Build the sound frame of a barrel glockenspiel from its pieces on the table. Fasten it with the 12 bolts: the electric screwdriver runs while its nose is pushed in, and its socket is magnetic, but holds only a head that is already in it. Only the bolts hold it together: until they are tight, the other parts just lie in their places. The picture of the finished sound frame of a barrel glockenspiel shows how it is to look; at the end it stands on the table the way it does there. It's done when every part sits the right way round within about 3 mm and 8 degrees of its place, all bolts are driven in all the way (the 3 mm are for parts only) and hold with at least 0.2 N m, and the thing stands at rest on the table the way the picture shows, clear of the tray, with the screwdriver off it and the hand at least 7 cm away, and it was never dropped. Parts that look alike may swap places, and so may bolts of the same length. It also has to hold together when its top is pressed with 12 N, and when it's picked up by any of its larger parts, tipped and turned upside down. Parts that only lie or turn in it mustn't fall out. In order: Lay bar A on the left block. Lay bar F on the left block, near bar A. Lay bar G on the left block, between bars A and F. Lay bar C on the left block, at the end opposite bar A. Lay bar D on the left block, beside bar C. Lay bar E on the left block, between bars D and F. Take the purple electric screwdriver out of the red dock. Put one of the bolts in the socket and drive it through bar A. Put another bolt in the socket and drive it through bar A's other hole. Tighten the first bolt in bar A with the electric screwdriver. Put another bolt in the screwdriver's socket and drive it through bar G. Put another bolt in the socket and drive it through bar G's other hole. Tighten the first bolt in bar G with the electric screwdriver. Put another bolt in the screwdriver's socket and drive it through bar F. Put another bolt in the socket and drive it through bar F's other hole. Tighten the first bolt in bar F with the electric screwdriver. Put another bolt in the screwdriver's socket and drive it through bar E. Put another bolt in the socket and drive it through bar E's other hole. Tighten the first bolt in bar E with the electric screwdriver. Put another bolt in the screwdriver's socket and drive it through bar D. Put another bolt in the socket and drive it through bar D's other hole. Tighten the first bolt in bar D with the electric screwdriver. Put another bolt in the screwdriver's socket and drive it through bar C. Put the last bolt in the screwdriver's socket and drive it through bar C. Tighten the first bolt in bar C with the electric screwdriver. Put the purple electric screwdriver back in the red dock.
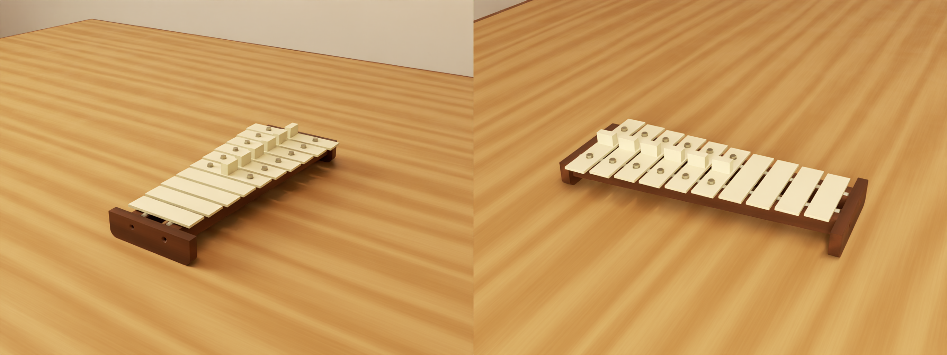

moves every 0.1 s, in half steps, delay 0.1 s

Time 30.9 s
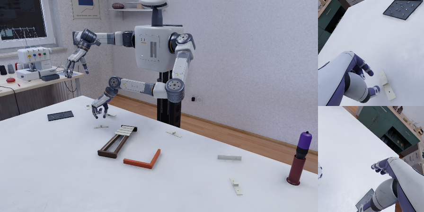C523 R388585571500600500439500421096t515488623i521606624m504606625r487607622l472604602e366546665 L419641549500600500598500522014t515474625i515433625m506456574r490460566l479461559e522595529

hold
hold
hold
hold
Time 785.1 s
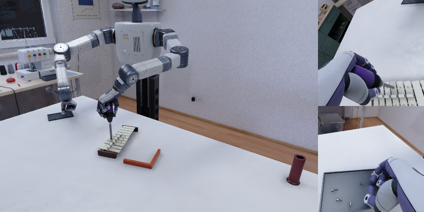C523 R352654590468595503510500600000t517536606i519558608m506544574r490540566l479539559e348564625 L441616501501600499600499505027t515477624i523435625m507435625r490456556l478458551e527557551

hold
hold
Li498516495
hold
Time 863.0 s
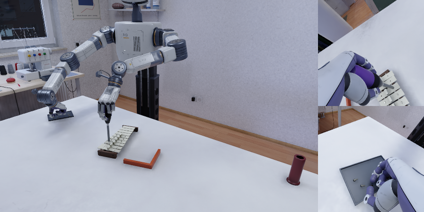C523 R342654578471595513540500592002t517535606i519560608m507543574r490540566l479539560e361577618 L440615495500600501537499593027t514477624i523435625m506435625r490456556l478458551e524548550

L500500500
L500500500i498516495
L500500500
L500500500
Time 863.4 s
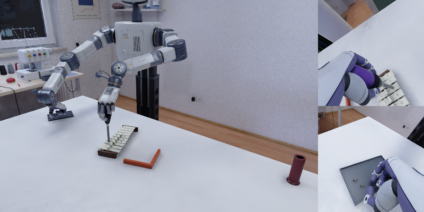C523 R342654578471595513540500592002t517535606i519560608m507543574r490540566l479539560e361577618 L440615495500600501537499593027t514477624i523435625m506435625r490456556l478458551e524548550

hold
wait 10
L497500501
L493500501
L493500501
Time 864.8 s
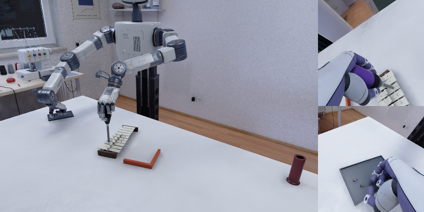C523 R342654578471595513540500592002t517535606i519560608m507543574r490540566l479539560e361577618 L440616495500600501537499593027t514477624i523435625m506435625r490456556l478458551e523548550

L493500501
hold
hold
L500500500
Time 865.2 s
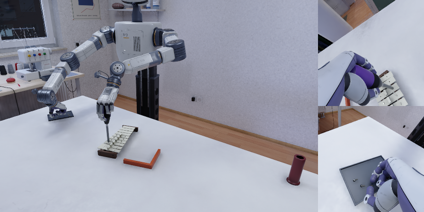C523 R342654578471595513540500592002t517535606i519560608m507543574r490540566l479539560e361577618 L439616495501600501537499593027t514477624i523435625m506435625r490456556l478458551e523548550

L504500500
L507500499
hold
hold
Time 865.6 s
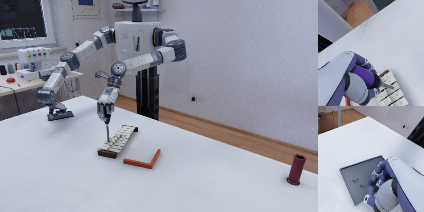C523 R342654578471595513540500592002t517535606i519560608m507543574r490540566l479539560e361577618 L440616495500600501537499593027t514477624i523435625m506435625r490456556l478458551e524548550

L500500500
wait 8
L500502500
L501504503
L501506503
L502508501
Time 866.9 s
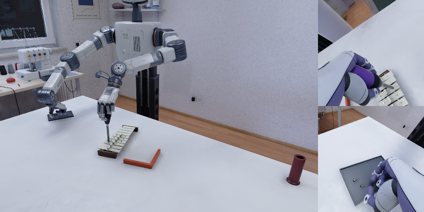C523 R342654578471595513540500592002t517535606i519560608m507543574r490540566l479539560e361577618 L440616495500600501537500593027t514477624i523435625m506435625r490456556l478458551e524548550

L500510500
Lt504465486
L500508500
hold
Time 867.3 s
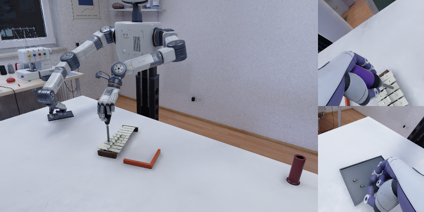C523 R342654578471595513540500592002t517535606i519560608m507543574r490540566l479539560e361577618 L440616495500600500537500593027t514477624i523435625m506435625r490456556l478458551e524549550

hold
L502508501
hold
L500510500
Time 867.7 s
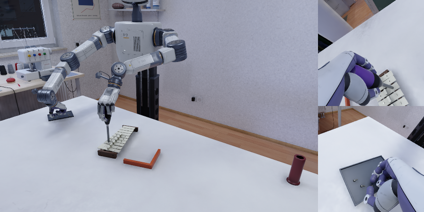C523 R342654578471595513540500592002t517535606i519560608m507543574r490540566l479539560e361577618 L440616495500600500537500593027t514477624i523435625m506435625r490456556l478458551e524549550

hold
hold
hold
Lt504465487
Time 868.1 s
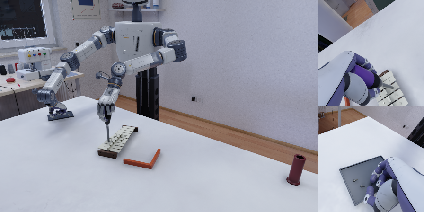C523 R342654578471595513540500592002t517535606i519560608m507543574r490540566l479539560e361577618 L440617495500600500537500593027t514477624i523435625m506435625r490456556l478458551e524549550

hold
hold
hold
L500508500
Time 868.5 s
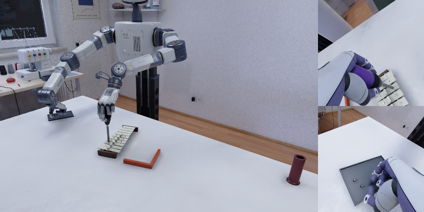C523 R342654578471595513540500592002t517535606i519560608m507543574r490540566l479539560e361577618 L440617495500600500537500593027t514477624i523435625m506435625r490456556l478458551e524549550

hold
L502508501
hold
L500508500i498516494
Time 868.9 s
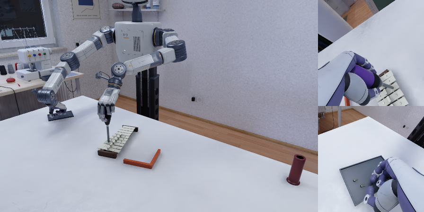C523 R342654578471595513540500592002t517535606i519560608m507543574r490540566l479539560e361577618 L440617495500600500537500593027t514477624i523435625m506435625r490456556l478458551e524549550

L500504500
L500502500
L500502500e496492498
L500502500
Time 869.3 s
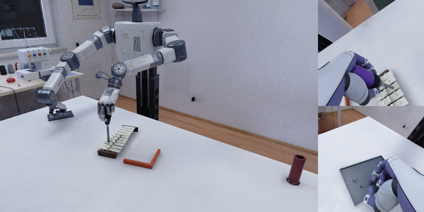C523 R342654578471595513540500592002t517535606i519560608m507543574r490540566l479539560e361577618 L440617495500600501537500593027t514477624i523435625m506435625r490456556l478458551e524548550

L500502500
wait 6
L500502500502496501500
L500500500502492501500
L499498502500490500500
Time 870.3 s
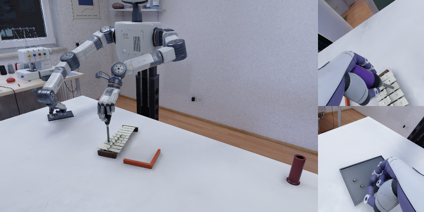C523 R342654578471595513540500592002t517535606i519560608m507543574r490540566l479539560e361577618 L440616495500600501535499594027t514477624i523435625m506435625r490456556l478458551e523548550

L499496502501492498500
L500496500500504500500
L500496500500514500500
L500494500500504500500
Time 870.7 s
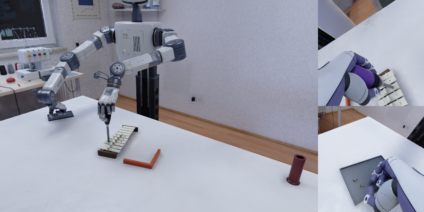C523 R342654578471595513540500592002t517535606i519560608m507543574r490540566l479539560e361577618 L440616495500600501535499594027t515477624i523435625m506435625r490456556l478458551e524548550

L500494500502490501500
L499494502502498501500
L499492502500512500500
L499492502500504500500
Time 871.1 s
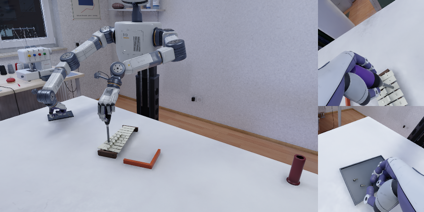C523 R342654577471595513540500592002t517535606i519560608m507543574r490540566l479539560e361577618 L440616495500600501535499594027t515477624i523435625m506435625r490456556l478458551e524548550

L500490500500488500500
L499492502500498500500
L500496500500512500500
L501498498500504500500
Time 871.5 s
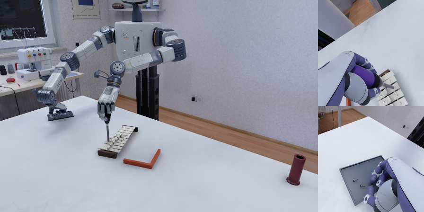C523 R342654578471595513540500592002t517535606i519560608m507543574r490540566l479539560e361577618 L440615495500600501536499593027t515477624i523435625m506435625r490456556l478458551e524548550

L503496499500490500500
L501496503500494500500
L498496504500506500500
L499496502
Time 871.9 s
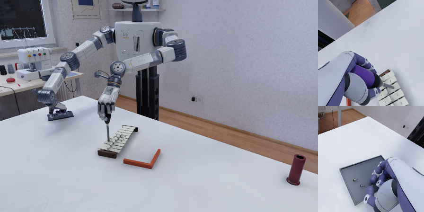C523 R342654578471595513540500592002t517535606i519560608m507543574r490540566l479539560e361577618 L440615495500600501535499594027t515477624i523435625m506435625r490456556l478458551e524548550

hold
hold
hold
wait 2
Lt503465487
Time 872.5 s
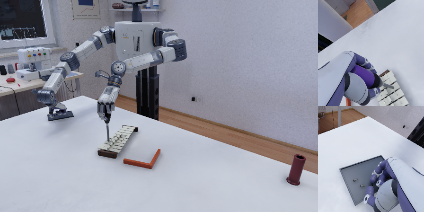C523 R342654578471595513540500592002t517535606i519560608m507543574r490540566l479539560e361577618 L440615495500600501537499593027t515477624i523435625m506435625r490456556l478458551e524548550

hold
hold
hold
hold
hold
hold
hold
hold
hold
hold
hold
hold
hold
hold
hold
hold
Lt502465487
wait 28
Li498516495
hold
hold
hold
Lt503465487
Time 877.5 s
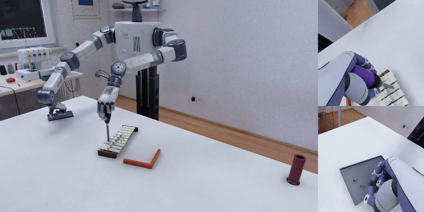C523 R342654578471595513540500592002t517535606i519560608m507543574r490540566l479539560e361577618 L440615495500600501537499593027t514477624i524435625m506435625r490456556l478458551e524548550

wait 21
Li497516494
hold
Lt504465486
Lm500513495
hold
hold
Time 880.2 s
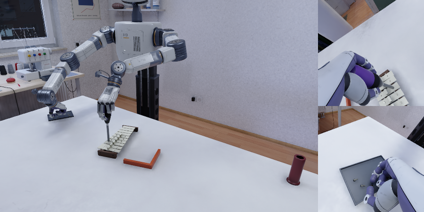C523 R342654578471595513540500592002t517535606i519560608m507543574r490540566l479539560e361577618 L440615495500600501537499593027t515477624i523435625m506435625r490456556l478458551e524548550

hold
R497500501
R494500504t500499500
R489504506
R486506507i499501500
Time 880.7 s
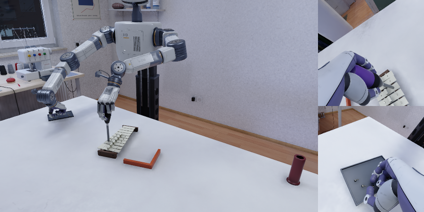C523 R341655578471595513540500592003t517534606i519560608m507543574r490540566l479539560e361577618 L440615495500600501537499593027t515477624i523435625m506435625r490456556l478458551e524548550

R489510504
R494512504i500501500
R497512501
R500510500
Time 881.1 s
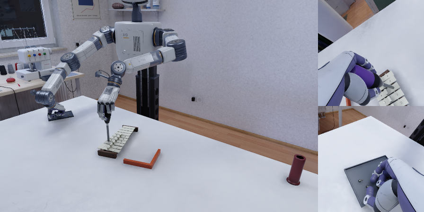C523 R339657579471595513540500592003t517534606i518561608m507543574r490540566l479539560e362578618 L440615495500600501537499593027t515477624i523435625m506435625r490456556l478458551e524548550

R500508500
Lt503465487
R500502500
hold
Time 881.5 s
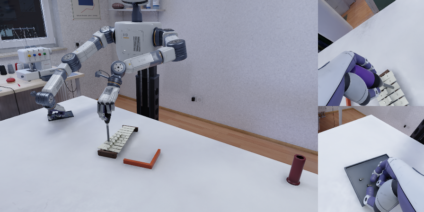C523 R339658579471595513540500592004t517534606i518561608m507543574r490540566l479539560e364579617 L440615495500600501537499593027t515477624i523435625m506435625r490456556l478458551e524548550

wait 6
Li498516495
R500502500
hold
R502502501
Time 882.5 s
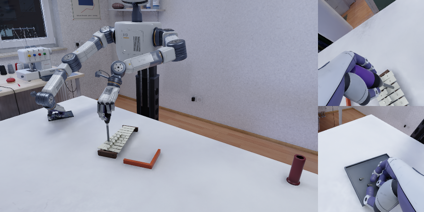C523 R339659579471595513540500592004t517534606i518561608m507543574r490540566l479539560e364579617 L440615495500600501537499593027t515477624i523435625m506435626r490456556l478458551e524548550

hold
R499504502
Rt500505500i500495500
R499502502
hold
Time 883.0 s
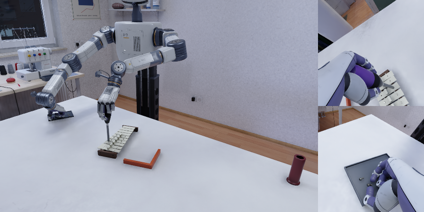C523 R339659579471595513540500592001t518535606i518559608m507543574r490540566l479539560e364579617 L440615495500600501537499593027t515477624i523435625m506435626r490456556l478458551e524548550

Ri501495500
Ri501495500
hold
Rt500503500
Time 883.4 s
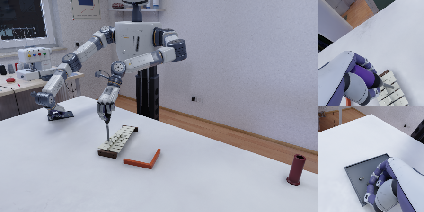C523 R339659579471595513540500592000t518538606i519553608m507543574r490540566l479539560e364579617 L440615495500600501537499593027t515477624i523435625m506435626r490456556l478458551e524548550

Re506516507
Rt500499500 Lm499514494e498492499
Rt500500499i500497498m500500499r500500499l500500499
R500502500499500502500t500503498i501495497m500500497r500500497l500500497
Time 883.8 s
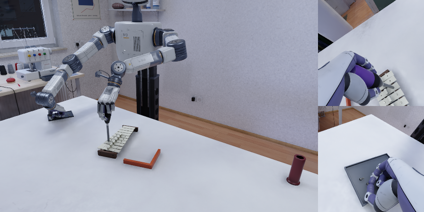C523 R339659579471595513540500592000t518539606i519552608m507543574r490540566l479539560e365580618 L440615495500600501537499593027t515477624i523435625m506435625r490456556l478458551e524547550

R500502500t500504498i501495497l501500497
Rt500505498m500500497r500500497
Rm500500497r500500497l501501497
Rm500500497
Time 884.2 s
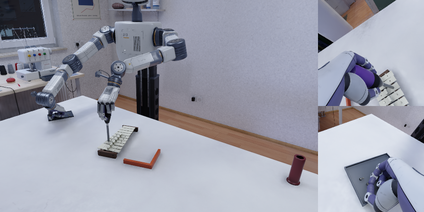C523 R339659579470595513540500591000t518539606i520552608m507543571r490540562l479539557e365581618 L440615495500600501537499593027t515477624i523435625m506435625r490456556l478458551e524547550

Rm500500497r500500497
Rm500500497r500500497l500500498
Rm500500497l500500498
Rm500500497r500501497l500500498e504508502
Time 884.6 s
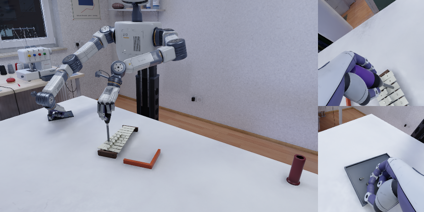C523 R339659579470595513540500591000t518539606i520552608m507543566r490540559l479540553e365581618 L440615495500600501537499593027t515477624i523435625m506435625r490456556l478458551e524547550

Rm500500497l500501498
Rt500504498m500501498
Rt500503498i500496498r499501499
Rt500502499m500501500r499502500
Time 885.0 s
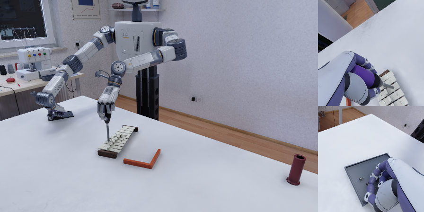C523 R339659579470595513540500591000t518539606i520552608m507544564r490541557l479541552e365581618 L440615495500600501537499593027t515477624i523435625m506435625r490456556l478458551e524547550

R500498500i500497499r499501501
R500496500m500500502l500500501
R500494500t500502499i500498499r500500502
R500494500m500500503r500499502l500499502
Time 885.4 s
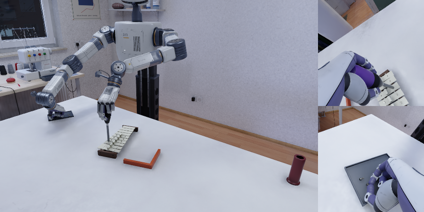C523 R339658579470595513540500592000t518538606i519551608m507544565r490542558l478541552e364581618 L440615495500600501537499593027t515477624i523435625m506435625r490456556l478458551e524547550

hold
Rm500500502r500499502l501499502
hold
hold
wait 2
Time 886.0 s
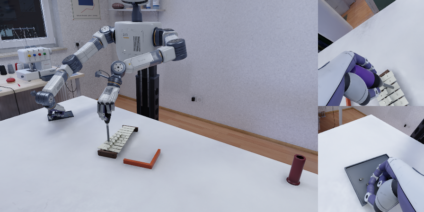C523 R339658578470595513540500591000t518538606i519551608m507544567r490541560l479540555e364581619 L440615495500600501537499593027t515477624i523435625m506435625r490456556l478458551e524547550

Rt500504498i501496498
Rt500505497i501495497m500500498r500501498l500501498
Rm500500497r500501497
Rt501506497i501494496
Rm500501498r500501498l500501498
